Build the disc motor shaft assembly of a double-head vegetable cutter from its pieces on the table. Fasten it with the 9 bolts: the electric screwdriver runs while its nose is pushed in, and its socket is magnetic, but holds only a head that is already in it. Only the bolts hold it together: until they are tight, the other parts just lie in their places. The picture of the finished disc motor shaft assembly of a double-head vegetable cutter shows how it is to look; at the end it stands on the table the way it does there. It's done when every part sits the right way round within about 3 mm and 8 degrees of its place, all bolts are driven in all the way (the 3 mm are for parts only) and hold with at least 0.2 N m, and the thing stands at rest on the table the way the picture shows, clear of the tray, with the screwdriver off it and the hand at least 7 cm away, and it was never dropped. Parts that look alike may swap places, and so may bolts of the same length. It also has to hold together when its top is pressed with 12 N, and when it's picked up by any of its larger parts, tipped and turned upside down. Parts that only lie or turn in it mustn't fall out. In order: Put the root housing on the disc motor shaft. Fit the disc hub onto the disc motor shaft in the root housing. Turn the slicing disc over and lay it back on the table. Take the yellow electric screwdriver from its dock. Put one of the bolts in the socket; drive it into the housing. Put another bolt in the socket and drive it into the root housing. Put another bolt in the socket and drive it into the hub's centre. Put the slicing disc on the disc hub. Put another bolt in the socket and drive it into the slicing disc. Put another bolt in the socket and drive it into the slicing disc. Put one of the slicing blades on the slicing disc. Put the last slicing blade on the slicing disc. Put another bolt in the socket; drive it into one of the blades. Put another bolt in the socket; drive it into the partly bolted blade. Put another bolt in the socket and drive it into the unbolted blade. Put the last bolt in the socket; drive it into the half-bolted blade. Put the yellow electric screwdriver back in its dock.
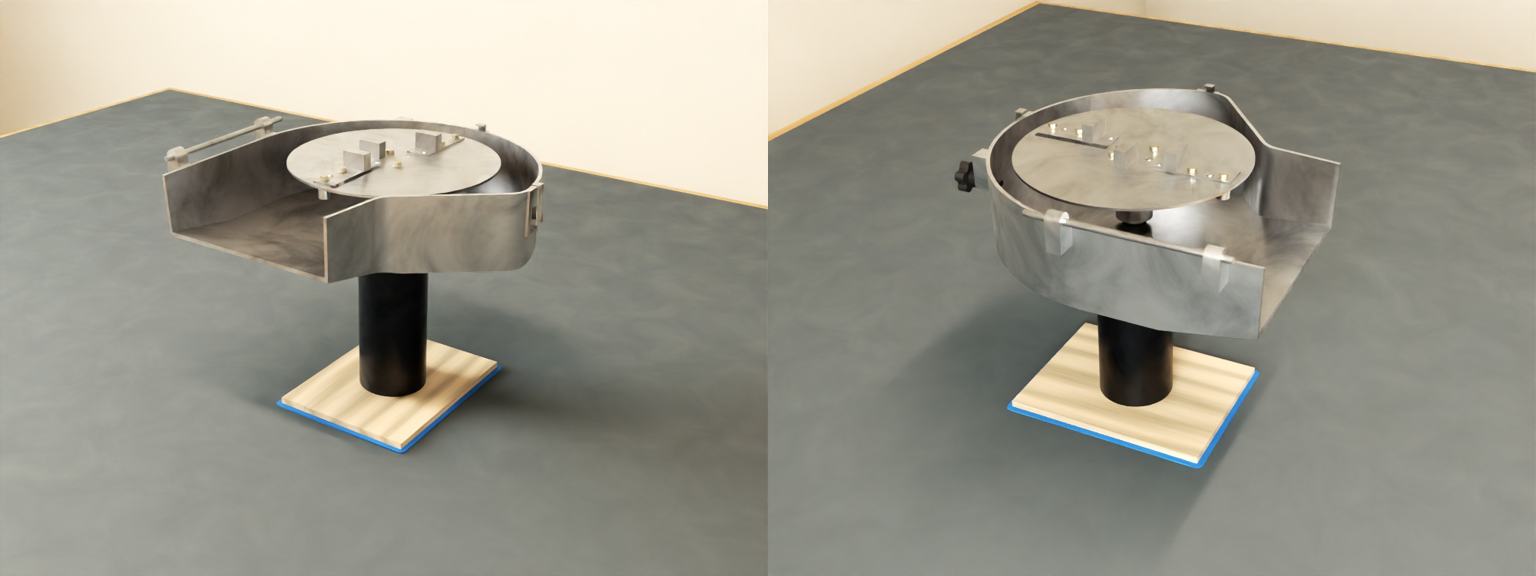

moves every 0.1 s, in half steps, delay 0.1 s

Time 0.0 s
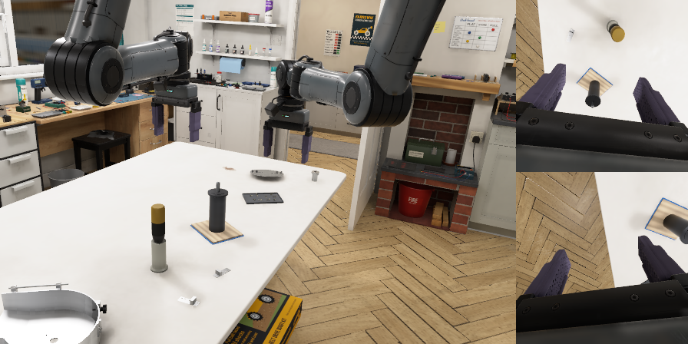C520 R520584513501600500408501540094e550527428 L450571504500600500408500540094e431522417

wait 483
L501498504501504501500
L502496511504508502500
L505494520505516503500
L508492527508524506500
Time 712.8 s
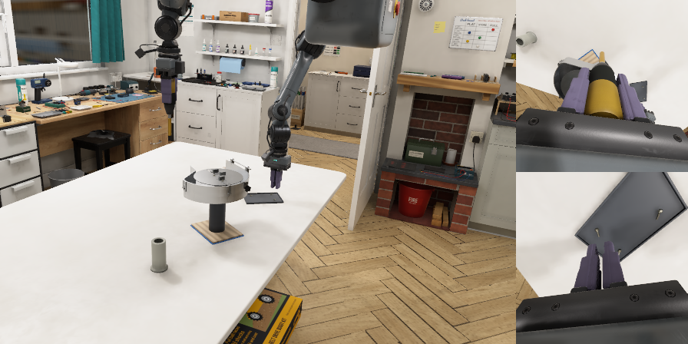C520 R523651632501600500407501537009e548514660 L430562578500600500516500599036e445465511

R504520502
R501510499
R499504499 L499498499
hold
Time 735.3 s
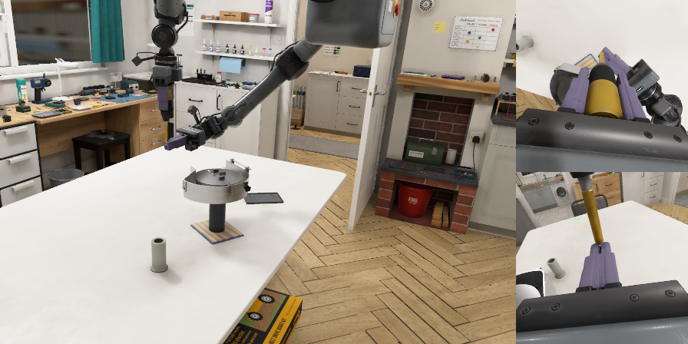C520 R427598579438513422422500562002e529532631 L428568579500600500516500599036e446470514

L500496500
L500496500
L500498500
hold
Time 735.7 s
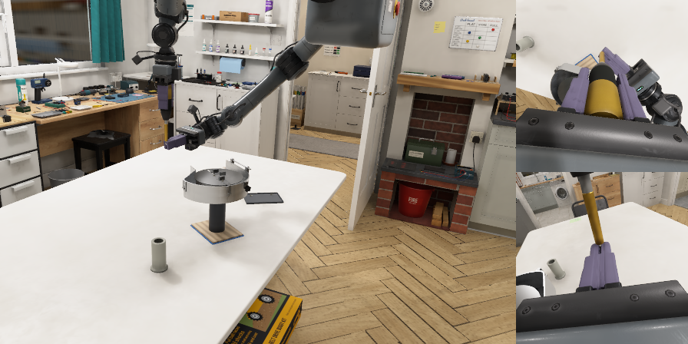C520 R427597579439513422422500562002e529532631 L428567579500600500516500599036e446469514

hold
hold
R500498500499500501500
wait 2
R499500501500500500514
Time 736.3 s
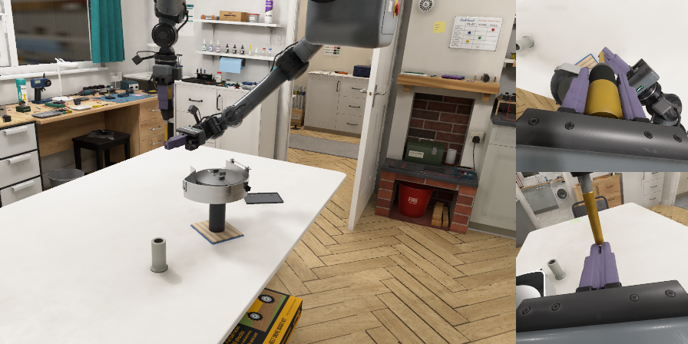C520 R427597579438512422422500562001e529532631 L428567579500600500516500599036e446469514

R499500501500500500511
hold
hold
hold
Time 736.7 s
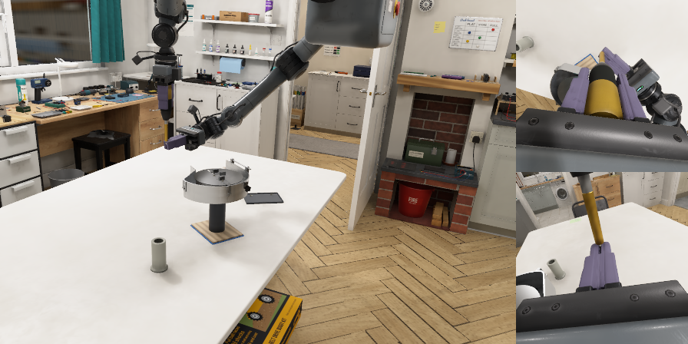C520 R427597579438512422422500562002e529532631 L428567579500600500516500599036e446469514

hold
hold
hold
hold
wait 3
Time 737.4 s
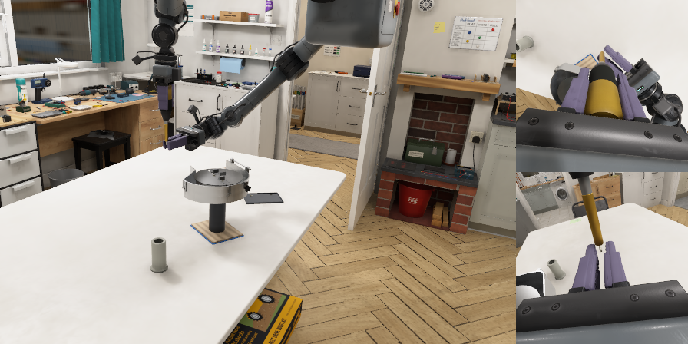C520 R427597579438512422422500562012e529532631 L428568579500600500516500599036e446469514

hold
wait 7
R501500501
R507498507
R513498515 L500496500
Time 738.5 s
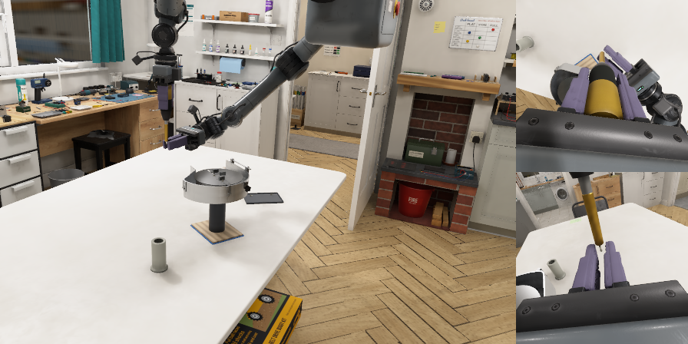C520 R427597579438512422422500562012e529532631 L428568579500600500516500599036e446469514

R520498525500500494500 L501490501
R525498531499502487500 L506482497
R531498537500504476500 L513480491
R538504536501508462500 L528486480
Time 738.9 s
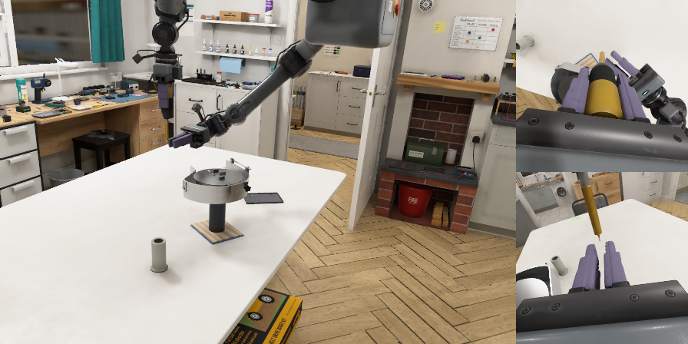C520 R431597584438515423422504563012e533530638 L429566579500600500516500599036e446468513

R538508536500512449500 L543494470
R539510535499516439500 L557502462
R539508532499522433500 L566510454
R541508533502526434500 L574518450
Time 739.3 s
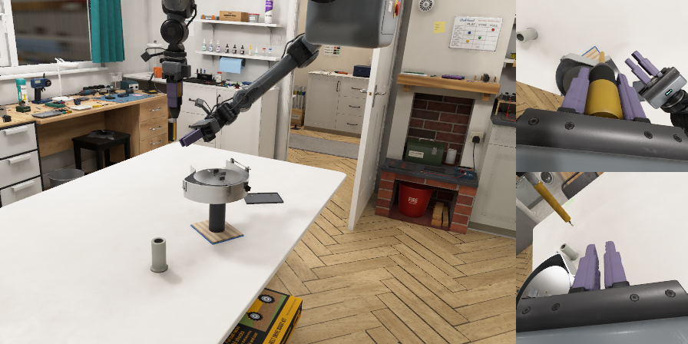C520 R439598592441538428435531569012e540521651 L438564573500600500516500599036e443467505

R542510535504530435500 L576520450e491508465
R540508536505534437500e506462527 L575518452
R539508538508538440500 L574520450e494512473
R543510536509542441500e498478518 L577522448
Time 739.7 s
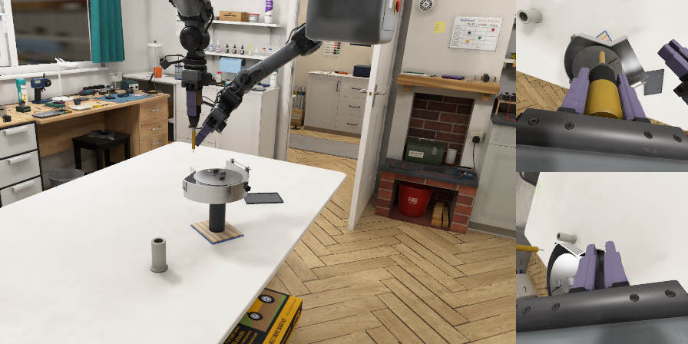C520 R448600600452566442476553581012e543511659 L455569562500600501516499599036e440470497

R539504538510546445500 L573516453e497512484
R545508538514548447500 L571522453
R543502536518550451500 L562520458
R539504538519552456500 L550524466
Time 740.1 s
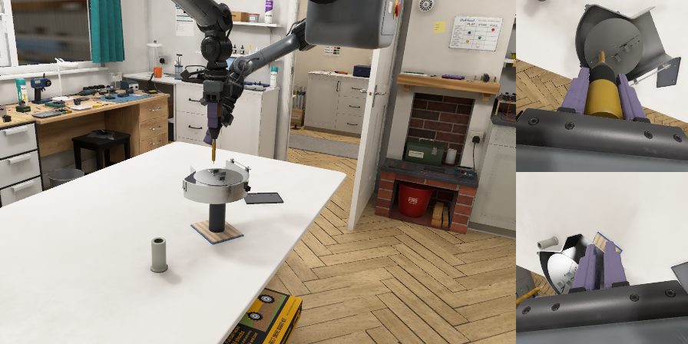C520 R459603609469587463527546585012e542507662 L471574551500600501516499599036e439473493

R540504536522554459500 L535524476
R539502535523552463500 L522524486
R534502529521546470500 L509518492
R527502524518538476500 L503510497
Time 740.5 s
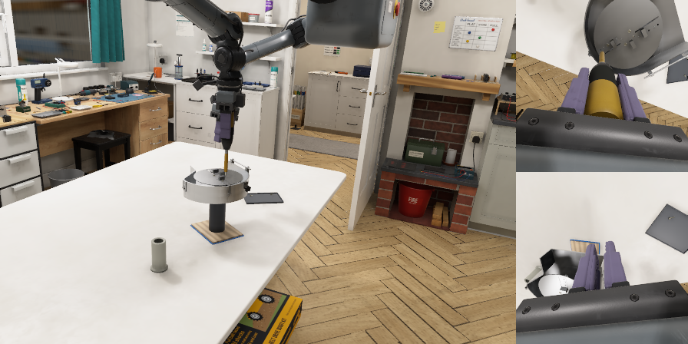C520 R468603618487598487570518570012e536506660 L480579545500600500516499599036e440479492

R518500514514526482500
R509500508508516491500
hold
R503502500501502499500
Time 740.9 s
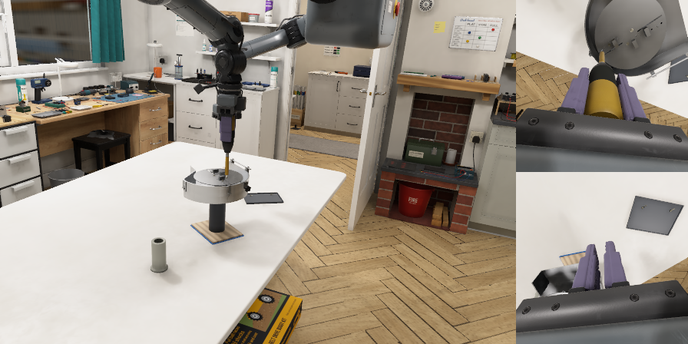C520 R473603622499600499584501554012e532506657 L480581545500600500516500599036e440480492

hold
R499500499
hold
hold
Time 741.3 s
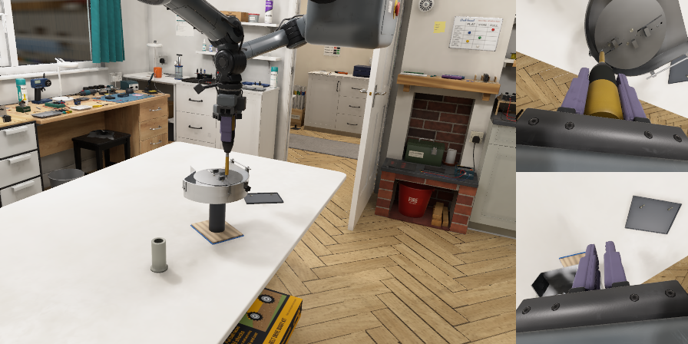C520 R473603622499600500585500553012e531506657 L480581545500600500516500599036e440480492

hold
hold
hold
hold
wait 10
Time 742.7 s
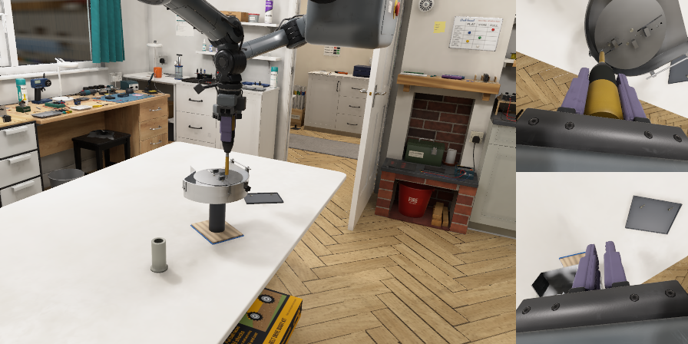C520 R473603622499600500585500553012e531506656 L480581545500600500516500599036e440480492

hold
hold
hold
hold
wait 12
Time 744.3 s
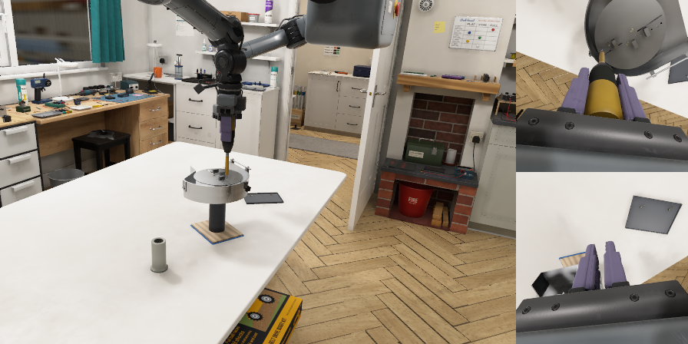C520 R473603622499600500585500553012e531506656 L480581545500600500516500599036e440480492

hold
hold
hold
hold
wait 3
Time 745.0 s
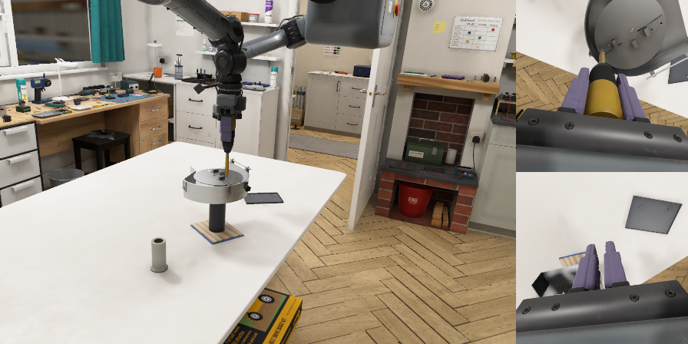C520 R473603622499600500585500553012e531506656 L480581545500600500516500599036e440480492

hold
hold
hold
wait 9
L500504500
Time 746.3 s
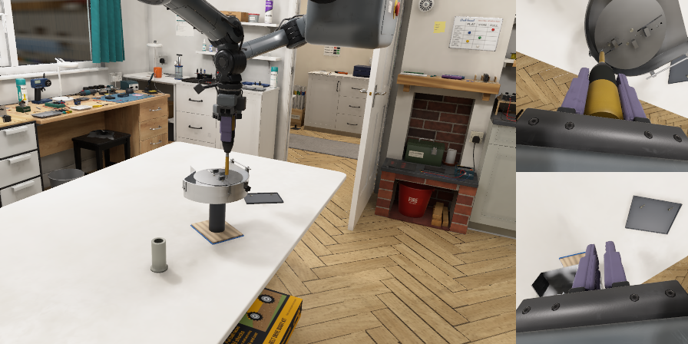C520 R473603622499600500585500553012e531506656 L480581545500600500516500599036e440480492

L500508500
L500512500
L500514500
L500510500
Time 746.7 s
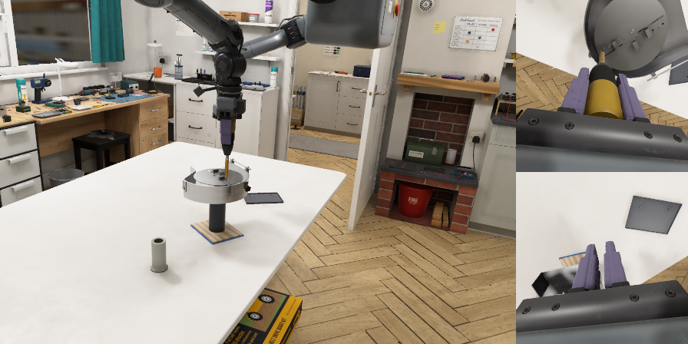C520 R473603622499600500585500553012e531506656 L480583545500600500516500599036e440481492

L500504500
L500502500
L500502500
L499500501
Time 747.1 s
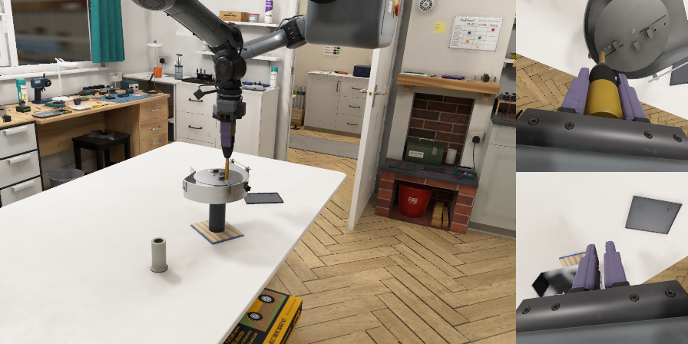C520 R473603622499600500585500553012e531506656 L480585545500600500516500599036e440483493

hold
hold
L499498499
L500498497
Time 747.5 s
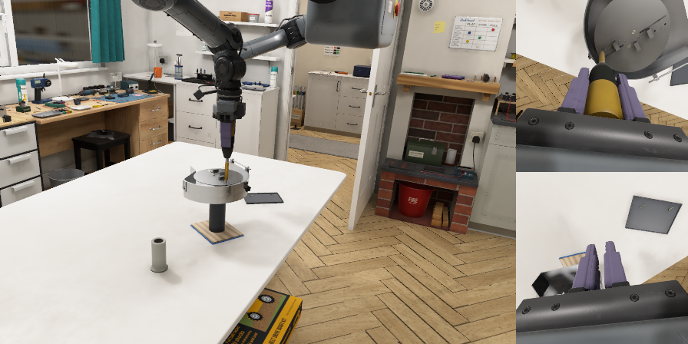C520 R473603622499600500585500553012e531506656 L480585545500600500516500599036e440483493

L501498499
L501500501
hold
L500498503
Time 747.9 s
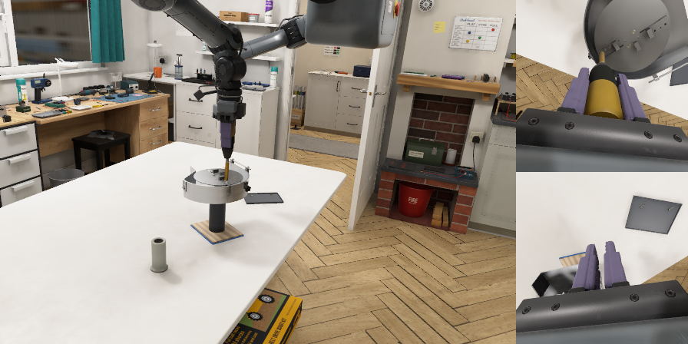C520 R473603622499600500585500553012e531506656 L480585545500600500516500599036e440483493

L499498501
L497498500
hold
L499498499
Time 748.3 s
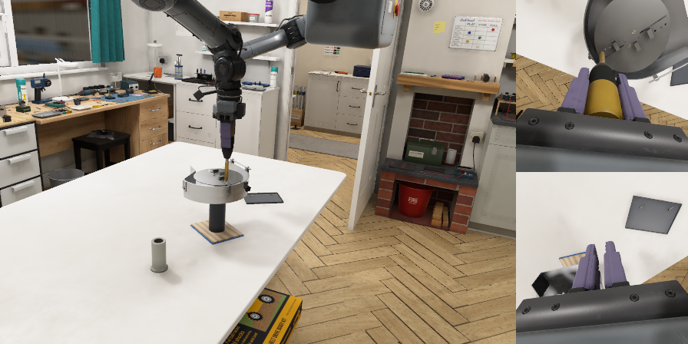C520 R473603622499600500585500553012e531506656 L480585545501600500516500599036e440483493

L501498499
L503498500
hold
L500498503
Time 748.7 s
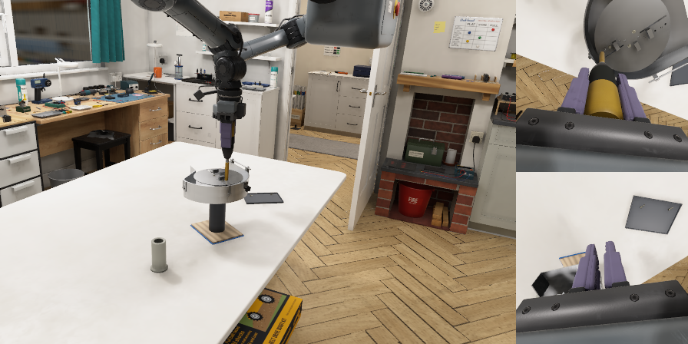C520 R473603622499600500585500553012e531506656 L480585545500600500516500599036e440483492

L497500503
L499500501
hold
L499498499
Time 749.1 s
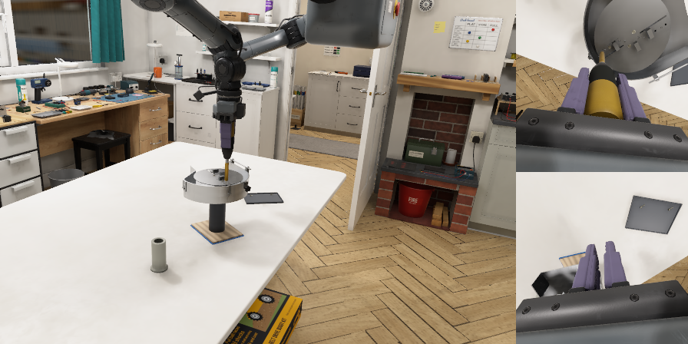C520 R473603622499600500585500553012e531506656 L480586545500600500516500599036e440483493

hold
L500498500
hold
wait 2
L500502500e500496503
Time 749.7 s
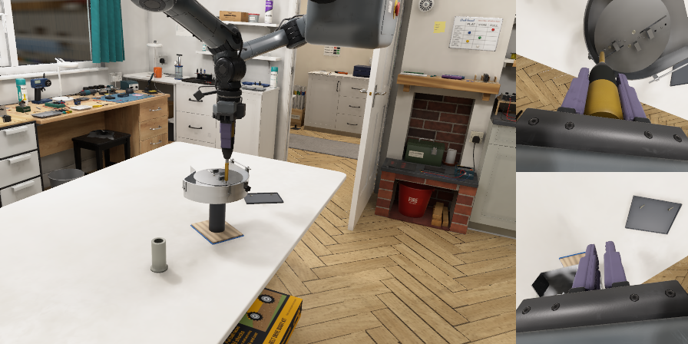C520 R473603622499600500585500553012e531506656 L480586545500600500516500599036e440483492

L500508500
L500508500
L500508500
L500510500
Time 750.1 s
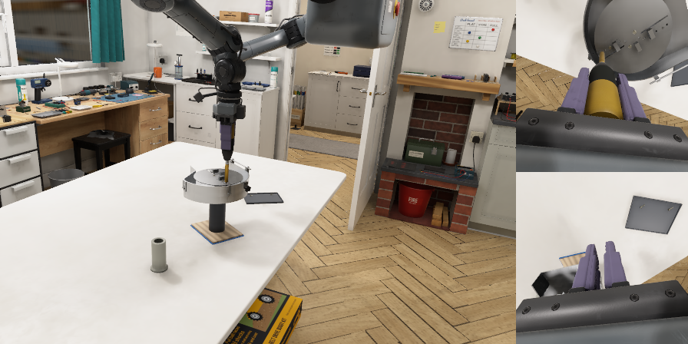C520 R473603622499600500585500553012e531506656 L480587545500600500516500599036e440483493

L500512500
L500510500
L500508500
hold
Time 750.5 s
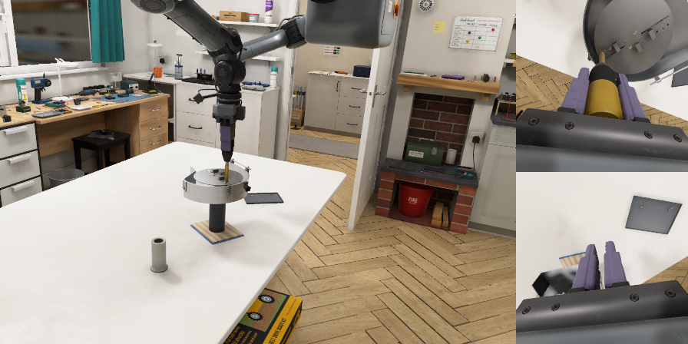C520 R473603622499600500585501553012e531506656 L480588545501600500516500599036e441484493

hold
hold
L499510499
hold
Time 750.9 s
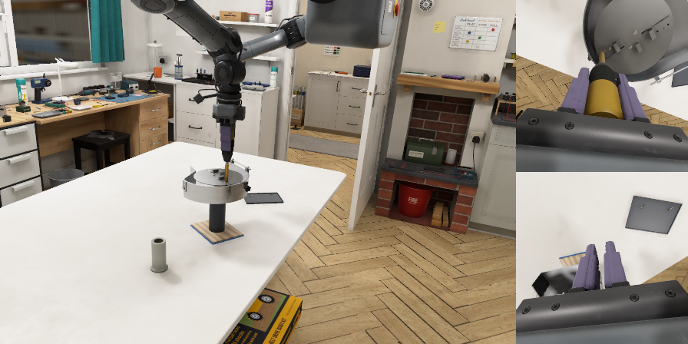C520 R473603622499600500585501553012e531506656 L480588545501600500516500599036e441484493

hold
hold
L500510500
hold
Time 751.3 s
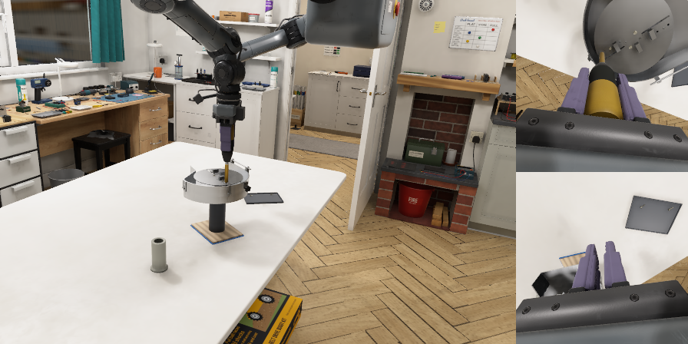C520 R473603622499600500585501553012e531506656 L480588545501600500516500599036e441484493

hold
L501510499
hold
hold
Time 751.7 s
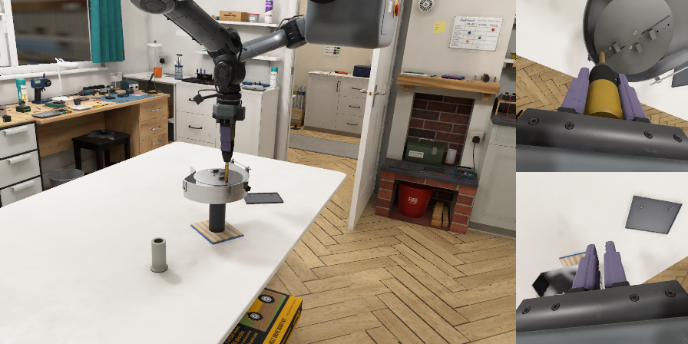C520 R473603622499600500585501553012e531506656 L480588545501600500516500599036e441484493

L500510500
hold
hold
hold
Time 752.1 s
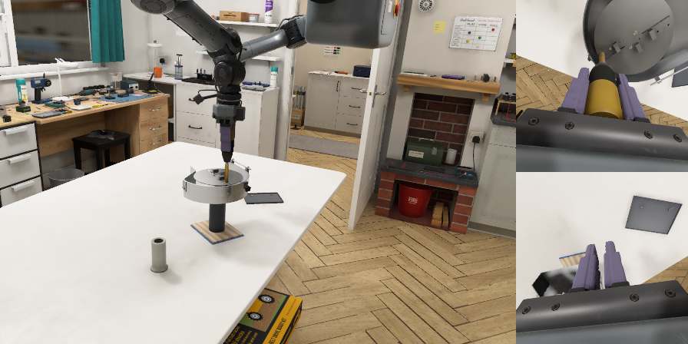C520 R473603622499600500585501553012e531506656 L480588545501600500516500599036e441484493

hold
L500510500
hold
hold
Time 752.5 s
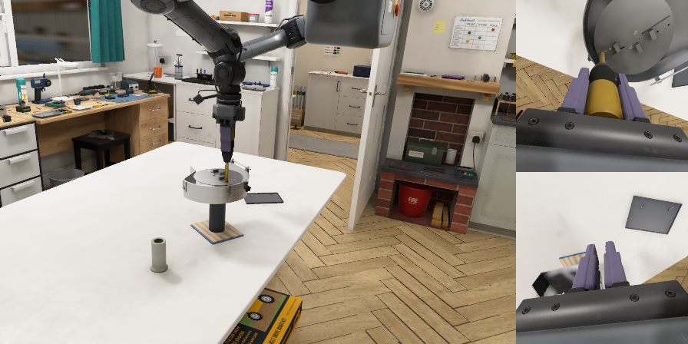C520 R473603622499600500585501553012e531506656 L480588545501600500516500599036e441484493

hold
hold
L500510500
hold
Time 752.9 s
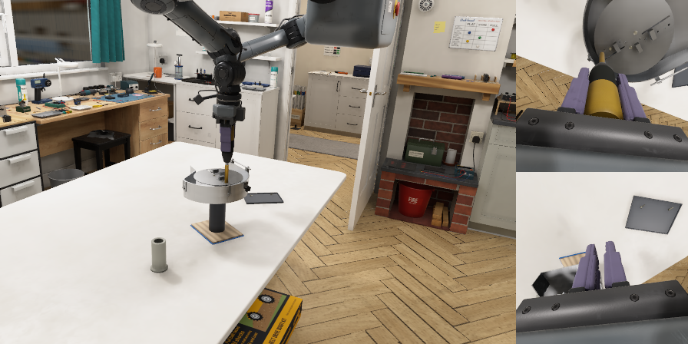C520 R473603622499600500585501553012e531506656 L480589545501600500516500599036e441484493

hold
hold
hold
hold
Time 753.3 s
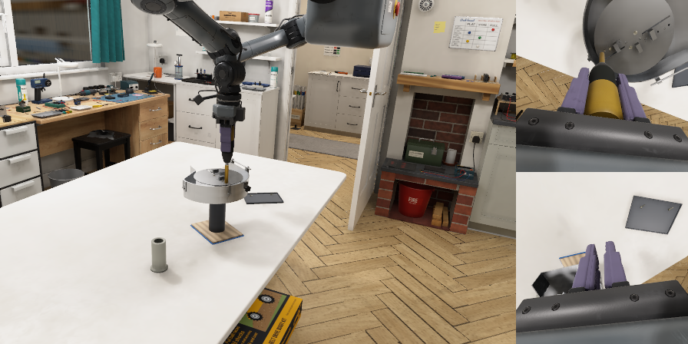C520 R473603622499600500585501553012e531506656 L480589545501600500516500599036e441485493

L501510499
hold
hold
hold
